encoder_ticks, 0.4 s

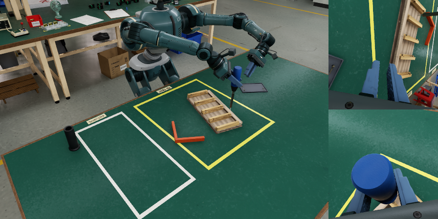R joints 114 25 -122 71 -56 28 -8, 685 -74 979, 58 51 -63, 65 -76 -1, 35. L joints 91 44 -93 71 -48 66 5, 579 163 893, 7 -70 -71, -25 -70 67, 14. Torso joints 275. Base. Camera 1223 -915 1535, -63 49 -60, 62 78 -1
3349,2333,665,2858,1414,2372,1961,35,3080,2545,990,2857,1499,2794,2100,14,275,0,0,2048

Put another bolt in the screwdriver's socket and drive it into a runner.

3343,2328,645,2864,1398,2349,1979,1,3187,2496,831,2786,1493,2834,2591,14,267,0,0,2048
